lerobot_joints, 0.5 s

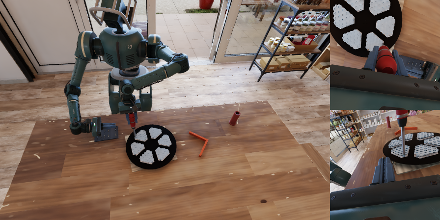R joints 38 20 -40 66 -60 79 -90, 472 -12 101, -24 96 -14, 97 24 0, 2. L joints 108 29 -109 98 -90 77 -95, 511 119 206, 25 7 -97, 29 -96 0, 30. Torso joints 363. Base. Camera 1100 282 983, -66 1 -75, -2 100 4
{"right_j1.pos": 37.8, "right_j2.pos": 20.4, "right_j3.pos": -40.1, "right_j4.pos": 66.4, "right_j5.pos": -60.5, "right_j6.pos": 79.2, "right_j7.pos": -90.3, "right_grip.pos": 1, "left_j1.pos": 108.4, "left_j2.pos": 29.1, "left_j3.pos": -108.6, "left_j4.pos": 98.1, "left_j5.pos": -90.3, "left_j6.pos": 77.1, "left_j7.pos": -95.0, "left_grip.pos": 27, "t1.pos": 363.1, "forward.pos": 0.0, "left.pos": 0.0, "turn_left.pos": 0.0}

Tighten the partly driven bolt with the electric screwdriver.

{"right_j1.pos": 37.8, "right_j2.pos": 20.4, "right_j3.pos": -40.2, "right_j4.pos": 66.3, "right_j5.pos": -60.5, "right_j6.pos": 79.2, "right_j7.pos": -90.3, "right_grip.pos": 0, "left_j1.pos": 109.1, "left_j2.pos": 30.1, "left_j3.pos": -108.3, "left_j4.pos": 99.6, "left_j5.pos": -90.0, "left_j6.pos": 77.6, "left_j7.pos": -94.9, "left_grip.pos": 0, "t1.pos": 363.3, "forward.pos": -0.1, "left.pos": -0.1, "turn_left.pos": 0.0}
